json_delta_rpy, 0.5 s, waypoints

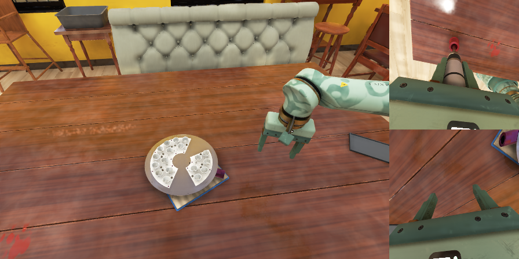R 486 -298 862, 0 0 -100, 42 91 0, 80. L 357 627 986, 1 0 -100, 1 -100 0, 32. Base. Head -8 46. Camera 176 -11 1304, 69 -10 -72, -14 -99 0

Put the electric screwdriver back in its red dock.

{"right": {"position": {"x": -0.1, "y": -0.2, "z": 0.0}}, "left": {"position": {"x": 0.1, "y": 0.0, "z": -58.4}, "rotation": {"roll": 0.1, "pitch": 0.0, "yaw": 0.0}, "grip": 0.20}, "base": {"forward": 0.0, "left": 0.2, "turn_left": 0.0}}
